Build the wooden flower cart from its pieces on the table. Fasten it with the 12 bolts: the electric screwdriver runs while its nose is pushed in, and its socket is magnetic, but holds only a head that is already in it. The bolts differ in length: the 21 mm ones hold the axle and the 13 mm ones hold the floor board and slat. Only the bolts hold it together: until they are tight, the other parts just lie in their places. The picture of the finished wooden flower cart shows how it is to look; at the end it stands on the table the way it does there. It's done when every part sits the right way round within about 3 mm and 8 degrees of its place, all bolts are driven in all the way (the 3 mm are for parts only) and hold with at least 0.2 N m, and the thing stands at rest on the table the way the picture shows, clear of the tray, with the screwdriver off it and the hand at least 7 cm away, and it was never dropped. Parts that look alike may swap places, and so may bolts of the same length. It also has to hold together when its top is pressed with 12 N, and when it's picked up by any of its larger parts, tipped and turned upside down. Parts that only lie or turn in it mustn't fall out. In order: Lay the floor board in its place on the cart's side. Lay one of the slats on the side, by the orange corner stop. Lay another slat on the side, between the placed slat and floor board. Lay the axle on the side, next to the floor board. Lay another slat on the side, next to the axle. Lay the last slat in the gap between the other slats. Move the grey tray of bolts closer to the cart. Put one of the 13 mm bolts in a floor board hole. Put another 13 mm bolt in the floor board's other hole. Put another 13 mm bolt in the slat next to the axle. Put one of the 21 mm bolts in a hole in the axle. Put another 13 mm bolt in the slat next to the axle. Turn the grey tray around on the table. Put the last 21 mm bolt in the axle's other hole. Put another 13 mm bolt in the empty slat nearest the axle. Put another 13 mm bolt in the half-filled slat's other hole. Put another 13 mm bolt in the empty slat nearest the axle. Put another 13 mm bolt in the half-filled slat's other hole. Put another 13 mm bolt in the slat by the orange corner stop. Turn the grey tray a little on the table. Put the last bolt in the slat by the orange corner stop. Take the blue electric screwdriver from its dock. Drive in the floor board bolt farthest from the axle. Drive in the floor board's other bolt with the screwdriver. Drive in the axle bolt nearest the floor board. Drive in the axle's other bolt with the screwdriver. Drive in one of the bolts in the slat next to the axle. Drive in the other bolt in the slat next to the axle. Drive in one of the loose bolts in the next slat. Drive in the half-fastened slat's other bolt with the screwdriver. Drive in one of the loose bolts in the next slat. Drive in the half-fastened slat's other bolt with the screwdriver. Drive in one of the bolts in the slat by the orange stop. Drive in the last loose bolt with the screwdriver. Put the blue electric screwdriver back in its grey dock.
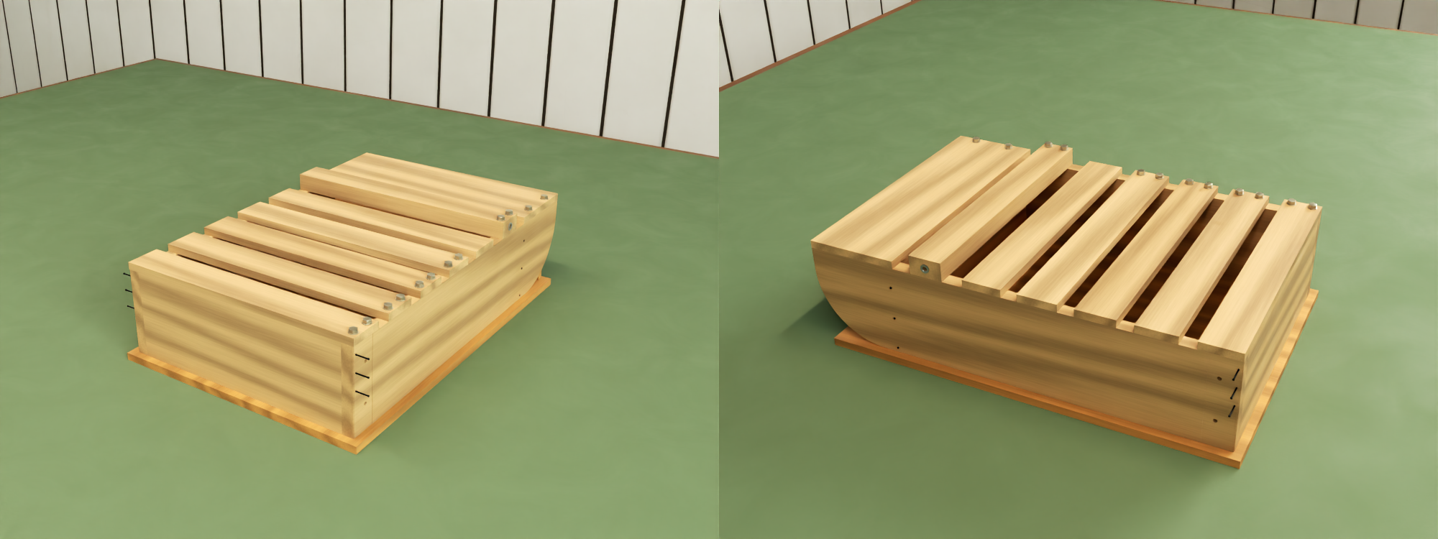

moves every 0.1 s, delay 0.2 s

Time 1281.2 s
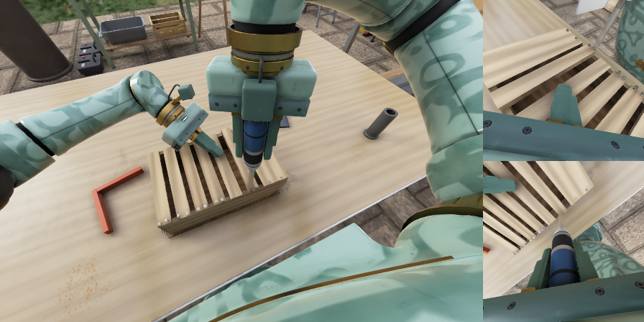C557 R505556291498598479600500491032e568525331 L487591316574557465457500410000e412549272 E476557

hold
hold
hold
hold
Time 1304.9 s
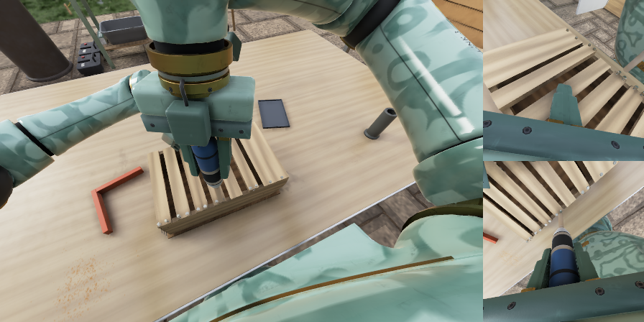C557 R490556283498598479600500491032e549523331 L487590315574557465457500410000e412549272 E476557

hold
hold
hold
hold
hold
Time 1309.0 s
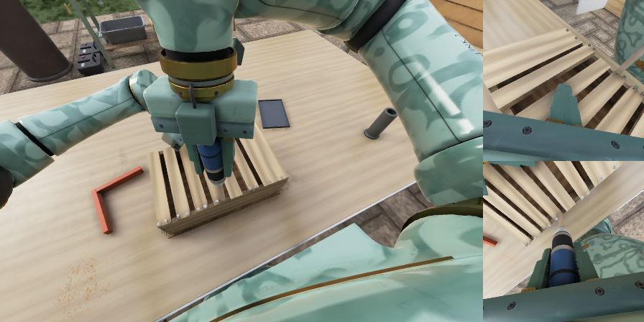C557 R490559285498598479600500491032e551524332 L487590315574557465457500410000e412549272 E476557

hold
hold
hold
hold
hold
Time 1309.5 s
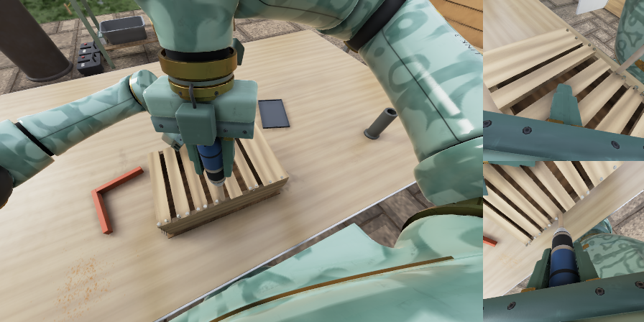C557 R490559285498598479600500491032e551524332 L487590315574557465457500410000e412549272 E476557

hold
hold
hold
hold
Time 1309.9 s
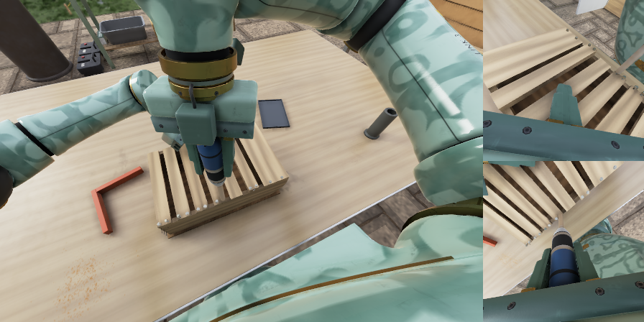C557 R490559285498598479600500491032e551524332 L487590315574557465457500410000e412549272 E476557

hold
R500501500
R500503500
R500504500
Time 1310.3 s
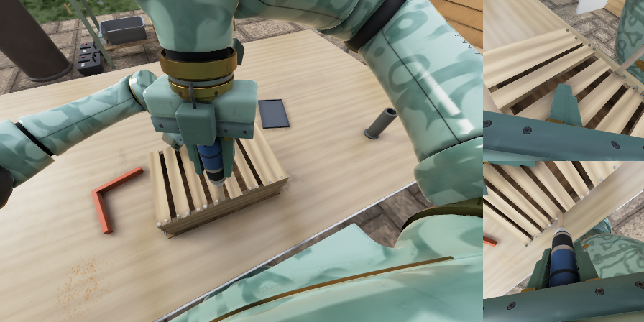C557 R490559285498598479600500491032e551524332 L487590315574557465457500410000e412549272 E476557

R500504501
hold
R500503500
R500504500501500500500
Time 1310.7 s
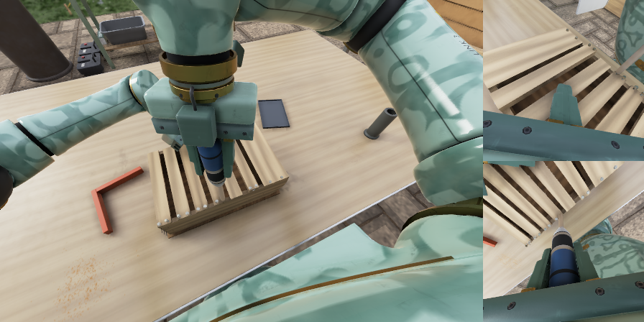C557 R490559285498598479600500491032e551525332 L487591316574557465457500410000e412549272 E476557

hold
hold
R500503500
R500504500
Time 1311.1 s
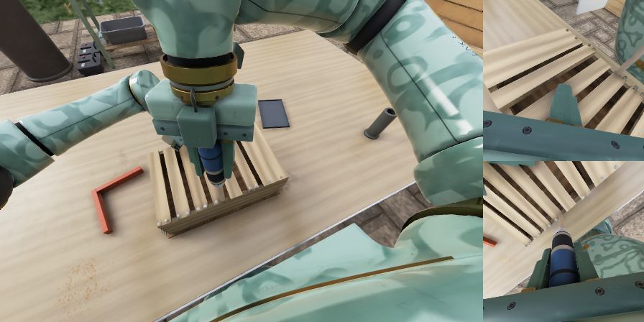C557 R490560285498598479600500491032e551525332 L487591316574557465457500410000e412549272 E476557

hold
hold
R500504501
hold
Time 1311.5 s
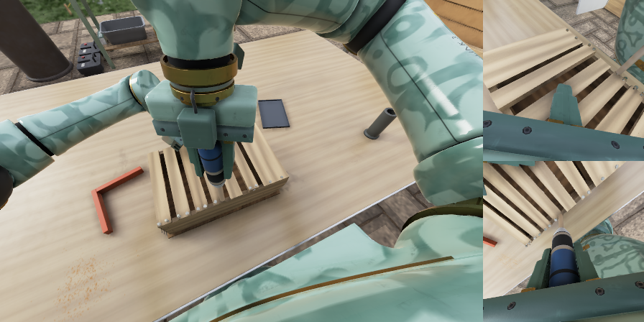C557 R490560284498598479600500491032e551525332 L487591316574557465457500410000e412549272 E476557

hold
hold
R500504501
hold
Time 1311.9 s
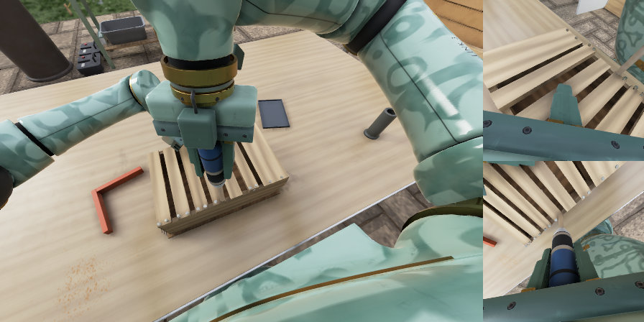C557 R490560284498598479600500491032e551525332 L487591316574557465457500410000e412549272 E476557

hold
R500504500
hold
hold
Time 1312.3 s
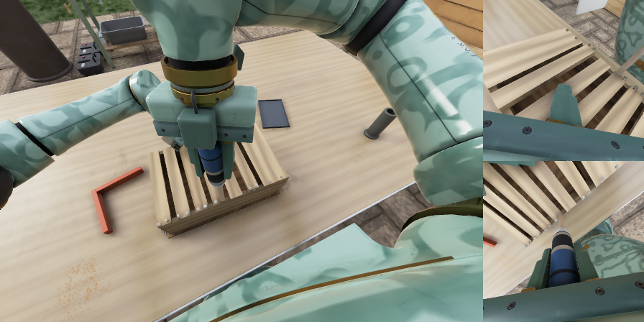C557 R490560285498598479600500491032e551525332 L487591316574557465457500410000e412549272 E476557

R500504501
hold
R500504501
hold
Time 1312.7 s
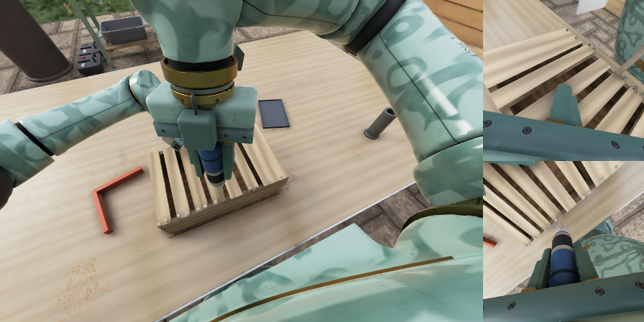C557 R490560284498598479600500491032e551525332 L487591316574557465457500410000e412549272 E476557

hold
R500505501
hold
R500504501
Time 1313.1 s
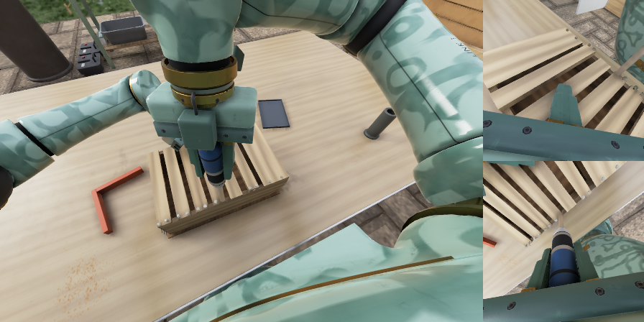C557 R490561284498598479600500491032e551526332 L487591316574557465457500410000e412549272 E476557

hold
hold
R500504500
hold
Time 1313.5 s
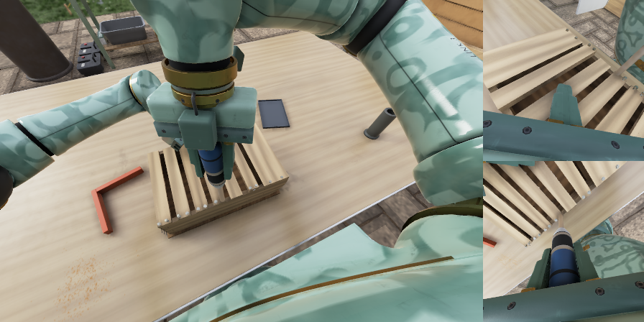C557 R490561285498598479600500491032e551526332 L487591316574557465457500410000e412549272 E476557

R500504501
R500505501
hold
hold
